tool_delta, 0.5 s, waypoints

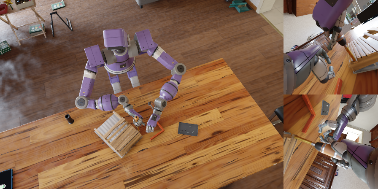R -139 1435 627, -9 34 -93, 100 5 -8, 0, tips 64 97 79, 21 34 79, 5 28 62, -11 28 55. L -54 1531 654, -19 89 -41, 38 45 81, 2, tips 18 -34 107, 18 -60 108, 7 -43 74, -10 -40 66. Base. Camera 2397, -6 84 53, 100 7 0

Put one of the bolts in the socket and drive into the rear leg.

R501501500500499499500t500499501i500500493m500502497r500503495 L500500500500500500499t500499500i500501500m500500500r500500500
